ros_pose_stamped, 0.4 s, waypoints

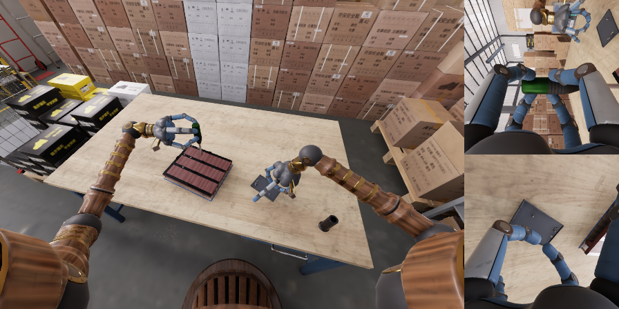R 542 -203 86, 11 31 -94, 73 62 29, 11, tips 0 -15 163, 146 0 157, 0 15 163, -146 0 157. L 672 163 325, -2 -100 0, -72 2 -70, 39, tips 0 31 176, 30 2 177, -1 -28 177, -28 -1 177. Base. Head 0 50. Camera 113 0 835, 64 0 -77, 0 -100 0
right_pose: {position: {x: 0.5415, y: -0.2028, z: 0.0855}, orientation: {x: -0.401, y: -0.900, z: -0.169, w: 0.012}}
right_gripper: {position: 0.0112}
right_thumb: {thumb_x: 0.0000, thumb_y: -0.0153, thumb_z: 0.1629}
right_index: {index_x: 0.1462, index_y: 0.0002, index_z: 0.1572}
right_middle: {middle_x: 0.0002, middle_y: 0.0155, middle_z: 0.1627}
right_ring: {ring_x: -0.1457, ring_y: -0.0002, ring_z: 0.1575}
left_pose: {position: {x: 0.6720, y: 0.1630, z: 0.3248}, orientation: {x: 0.270, y: -0.655, z: 0.647, w: 0.281}}
left_gripper: {position: 0.0393}
left_thumb: {thumb_x: 0.0000, thumb_y: 0.0311, thumb_z: 0.1764}
left_index: {index_x: 0.0302, index_y: 0.0015, index_z: 0.1767}
left_middle: {middle_x: -0.0012, middle_y: -0.0278, middle_z: 0.1766}
left_ring: {ring_x: -0.0284, ring_y: -0.0014, ring_z: 0.1766}
base: {forward: 0.0000, left: 0.0000, turn_left: 0.000}
head: {pan: 0.001, tilt: 0.874}

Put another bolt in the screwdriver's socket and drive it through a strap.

right_pose: {position: {x: 0.5335, y: -0.2034, z: 0.0452}, orientation: {x: -0.293, y: -0.956, z: -0.005, w: -0.001}}
right_gripper: {position: 0.0138}
right_thumb: {thumb_x: 0.0000, thumb_y: -0.0157, thumb_z: 0.1628}
right_index: {index_x: 0.1454, index_y: 0.0002, index_z: 0.1573}
right_middle: {middle_x: 0.0002, middle_y: 0.0170, middle_z: 0.1626}
right_ring: {ring_x: -0.1457, ring_y: -0.0002, ring_z: 0.1574}
left_pose: {position: {x: 0.6872, y: 0.2714, z: 0.2823}, orientation: {x: 0.257, y: -0.661, z: 0.640, w: 0.295}}
left_gripper: {position: 0.0243}
left_thumb: {thumb_x: -0.0030, thumb_y: 0.0111, thumb_z: 0.1655}
left_index: {index_x: 0.0002, index_y: -0.0184, index_z: 0.1577}
left_middle: {middle_x: 0.0180, middle_y: 0.0035, middle_z: 0.1558}
left_ring: {ring_x: 0.0016, ring_y: 0.0175, ring_z: 0.1573}
head: {pan: -0.002, tilt: 0.875}
